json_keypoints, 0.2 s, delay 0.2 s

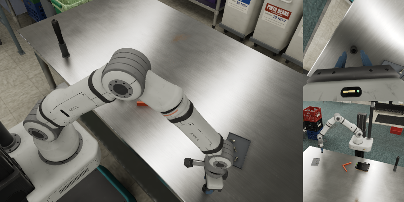R 351 -486 52, 0 0 -100, 75 66 0, 44. Base. Camera -43 -594 923, 47 46 -75, 70 -72 -1
{"arm": {"points": [350.5, -486.3, 172.3, 326.6, -507.2, 52.3, 374.4, -465.3, 52.3]}, "base": [0.0, 0.0, 0.000]}

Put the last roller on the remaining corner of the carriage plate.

{"arm": {"points": [350.1, -486.1, 164.9, 326.4, -507.0, 44.8, 374.4, -465.3, 44.9]}, "base": [0.2, 0.0, 0.000]}
